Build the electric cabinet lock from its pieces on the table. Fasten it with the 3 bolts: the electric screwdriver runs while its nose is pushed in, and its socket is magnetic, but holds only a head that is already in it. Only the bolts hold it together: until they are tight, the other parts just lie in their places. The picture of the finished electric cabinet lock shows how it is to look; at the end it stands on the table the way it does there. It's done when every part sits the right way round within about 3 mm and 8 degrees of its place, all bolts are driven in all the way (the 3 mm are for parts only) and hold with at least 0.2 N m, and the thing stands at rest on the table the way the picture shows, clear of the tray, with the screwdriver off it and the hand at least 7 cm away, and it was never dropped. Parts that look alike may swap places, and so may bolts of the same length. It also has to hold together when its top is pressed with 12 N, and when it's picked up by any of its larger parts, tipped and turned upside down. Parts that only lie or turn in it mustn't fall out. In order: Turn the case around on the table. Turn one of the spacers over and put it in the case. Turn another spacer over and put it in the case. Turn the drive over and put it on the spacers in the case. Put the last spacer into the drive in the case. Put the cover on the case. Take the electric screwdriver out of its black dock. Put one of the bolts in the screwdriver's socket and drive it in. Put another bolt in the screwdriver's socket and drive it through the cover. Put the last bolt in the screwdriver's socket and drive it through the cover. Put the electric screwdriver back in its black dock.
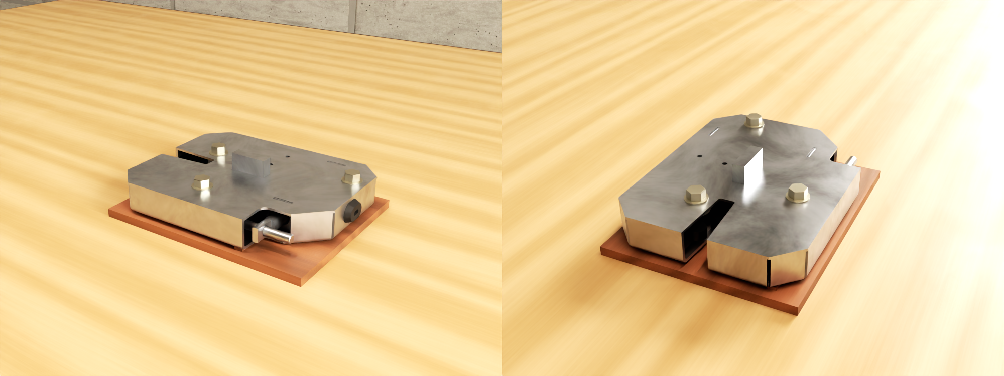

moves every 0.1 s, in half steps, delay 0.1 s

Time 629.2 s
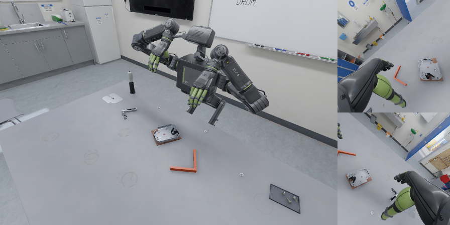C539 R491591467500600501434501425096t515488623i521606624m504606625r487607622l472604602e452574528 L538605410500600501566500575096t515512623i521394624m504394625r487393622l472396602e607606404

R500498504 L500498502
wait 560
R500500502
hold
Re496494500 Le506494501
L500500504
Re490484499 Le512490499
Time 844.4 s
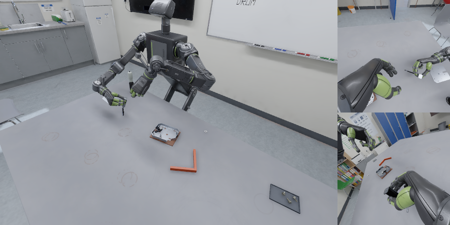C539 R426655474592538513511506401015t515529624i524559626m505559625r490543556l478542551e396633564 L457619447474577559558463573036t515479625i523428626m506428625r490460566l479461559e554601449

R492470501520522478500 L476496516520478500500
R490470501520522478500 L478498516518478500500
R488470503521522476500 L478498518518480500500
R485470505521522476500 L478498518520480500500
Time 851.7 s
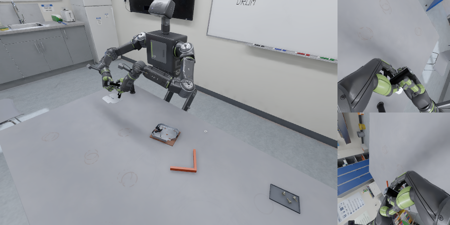C539 R412622471570476433483586451015t514529624i524559626m506559625r490543556l478542551e378616591 L419626475426534558510421560018t515472625i524438626m506438626r490460566l479461559e528615451

Lt501486496i499509498m500503498r500500499l500500499
Lt502477493i498512497m500507496r500500497l500500497
Lt502474491i497514495m500510495
Lr500500497
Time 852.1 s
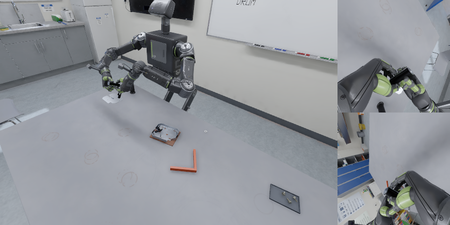C539 R412622471570476433483586451015t514529624i524559626m506559625r490543556l478542551e378616591 L419626475426534558510421560015t515470624i524440626m506439625r490460564l479461557e528615451

Lt502476492i498515495r500500497l501499498
Ll501499498
Lr500500497l500499498
R502498502500500498500 Lr500500497l500500498
Ll500500498
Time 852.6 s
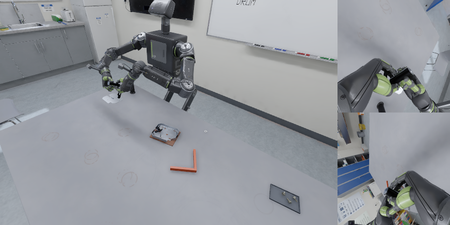C539 R412622471570476433483586451015t514529624i524558626m506559625r490543556l478542551e378616591 L419626475426534558510421560015t515469624i524440626m507439625r490460561l479460555e528615451

Lr500499497l500500498
Ll500499498
hold
Lt503476492r500499499l500499499
Lr499498499
Rt505523492
Lt503476491
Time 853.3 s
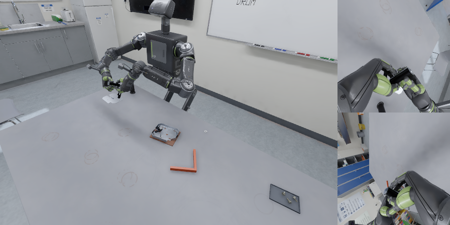C539 R412622471570475433484586451015t514529624i524558626m506559625r490543556l478542551e378616592 L419626475426534558510420560015t515469625i525440626m507439625r490458556l478458551e528615451

hold
hold
hold
Li497515494
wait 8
Rt502513496i499494498m500493497
R502500502t500501500i500499500m500499500
R495502508502500500500t500498500i500502500m500502500
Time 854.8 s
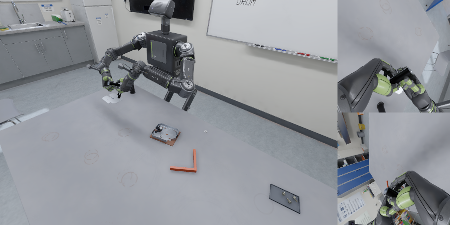C539 R412622471570475433484586451016t514528624i524559626m506559625r490543556l478542551e378616592 L419626475426534558510421560015t515469624i525440626m507439625r490457556l478458551e528615451

R486504519t500497500i500504500m500504500
R479504526t501492500i501513500m500510500r500499502l500499502
R477506526i499513500m500511500r500498504 Lt504477492
R484504520t501496500r501497505l500498505
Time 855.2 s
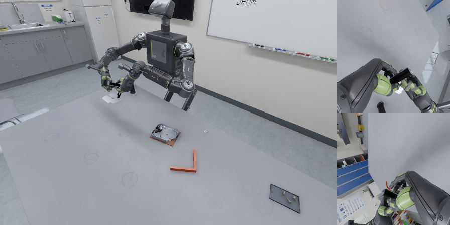C539 R408624475570476433484586452029t515522624i525567626m506567625r490543557l478541552e378616595 L419626475426534558510421560015t515469624i525440626m507439625r490457556l478458551e528615451

R493500509i499503499r500499506l500499503
R500498502t500501500r500500504
Rt500501500r500501503l501500502
Rr500500502
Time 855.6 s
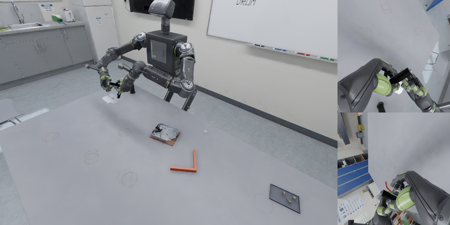C539 R406624476570476433484586452037t515520624i524572625m506573625r490541563l478540556e378617597 L419626475426534558510421560015t515469624i525440626m507439625r490457556l478458551e528615451

Rr500500502
Rl500500502
Rr500499501
Rr500499501
Rl500500501
hold
Lt504477492
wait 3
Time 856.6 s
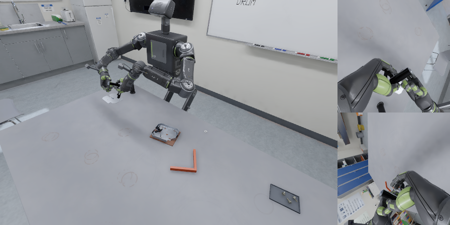C539 R406624476570476433484586452037t515521624i524573625m506573625r490540566l479539559e378617597 L419626475426534558510421560015t516469624i525440626m507439625r490457556l478458551e528615451

hold
hold
hold
hold
hold
Lt504477492
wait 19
Lm499511495
hold
hold
Lt504477492
hold
hold
hold
R493500509 L509500495496504502500
R479504526 L520504486490512503500
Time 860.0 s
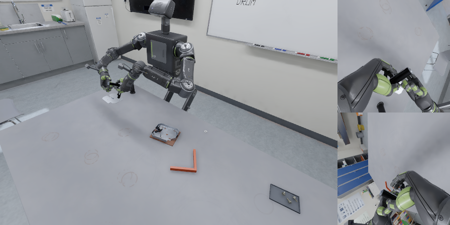C539 R406624476570476433484586452037t515521624i524573625m506573625r490540566l479539559e378617597 L419626475426534558510421560015t516469624i525440626m507439625r490457556l478458551e528615451

R472500533500498504500 L533508475485518505500
R475486528501494512500e492480517 L543510468481524506500i496516494
R477478526502490522500 L548512465477528508500e557488496
R475478530503486528500 L548514463477528508500i497516494m499510495
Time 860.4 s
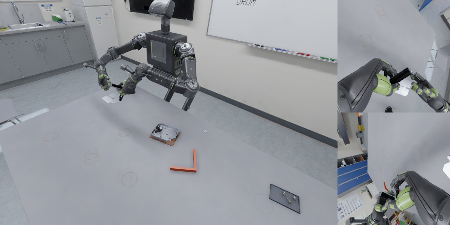C539 R401624482572479434481586452037t515521624i524573625m506573625r490540566l479539559e378615602 L426628470433539563521428566015t516469624i524440626m507439625r490457556l478458551e536614450

R472480533503484532500 L546512465477528508500
R470484535502482534500 L548510467477530508500
R470488535503482532500 L549512469477530508500
R470492533503484532500 L547512469477528508500
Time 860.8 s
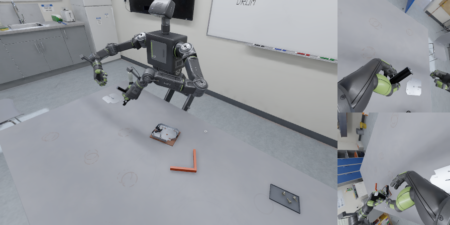C539 R395621489582499443467580451037t515521624i524573625m506573625r490540566l479539559e376609605 L436632462445547569540442571014t516469624i524440626m506440625r490457556l478458551e548612450

R468492533502484534500 L545512468475528507500
R470492535502482534500 L545514468475528509500
R472492537503482532500 L546514467477528508500t503477492
R474494540503482532500 L548514467477530508500
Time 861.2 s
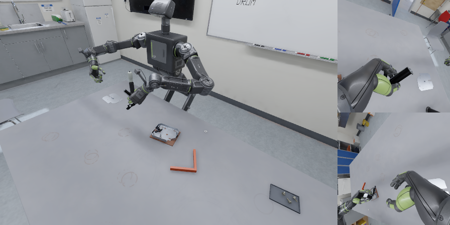C539 R388621497586521454454571447037t515521624i524573625m506573625r490540566l479539559e375605607 L447636455457557570558457570014t517469624i524440626m506440625r490457556l478458551e557611452

R474496540502484534500 L548514467477530508500
R472494539502484534500 L548516467475528507500
R472492539503482532500 L548516467475528507500
R472492537503482532500 L546516467477530508500
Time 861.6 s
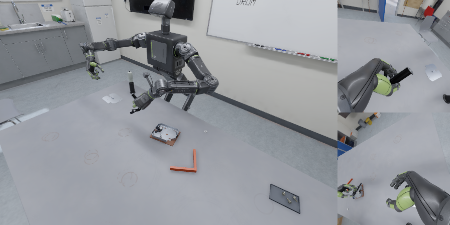C539 R381621505583543466445559441037t515521624i524573625m506573625r490540566l479539559e375601610 L457640447469567567574473561014t516469624i524440626m506440625r490457556l478458551e563610454

R474494534503484532500 L545510468477530508500
R474494534502484534500 L545506468477528508500t502477492
R474492536502482534500 L545506468477528508500m500509496
R474490538503482532500 L549512469475530507500
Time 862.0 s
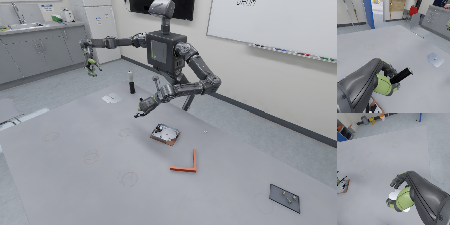C539 R374621513573564477439546435037t515521624i524573625m506573625r490540566l479539559e375597613 L468644440479577560587487547014t516469624i524440626m506440625r490457556l478458551e567609456

R476490540503484532500 L549512469475530507500e514490503
R478494538503484532500 L547510471477528508500
R478498538503482532500 L545510470477528508500
R476498536502482534500 L547514469477530508500
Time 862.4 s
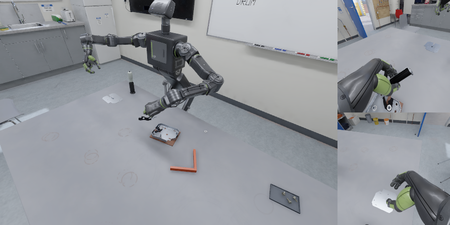C539 R368620522557581487439531428037t515521624i524573625m506573625r490540566l479539559e375594617 L478647432486586549596499529014t516469624i524440626m507439625r490457556l478458551e570608457

R474498538502484534500 L548514467477530508500
R474498538503484532500 L546514467477528508500
R474498540503484532500 L545514468475528507500
R476496538503482532500 L547514471475530507500
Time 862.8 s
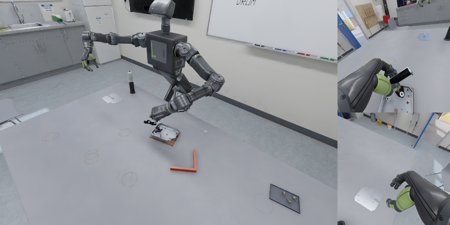C539 R361620530536593494442517420037t515521624i524573625m506573625r490540566l479539559e377592623 L489651424490593536599508507014t516469624i524440626m507439625r490457556l478458551e571608458

R478496538503482532500 L549518473477530508500
R476496538503484532500 L547520473477528508500
R478496534501486530500 L543526474475528507500
R483496526502488522500 L539532476475528505500
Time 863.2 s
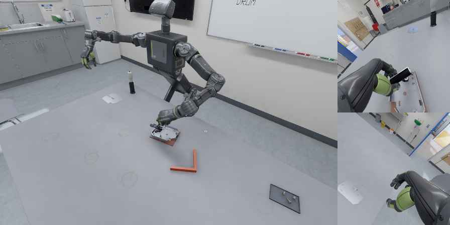C539 R354620538512599499451505413037t515521624i524573625m506573625r490540566l479539559e380590631 L499656417491597520598513483014t516469624i524440626m507439625r490457556l478458551e572609458

R488498519501492514500 L532534481479528506500
L521536490481524506500
R500500504500500502500 L510534499485516505500
R502498502 L506530501494508501500
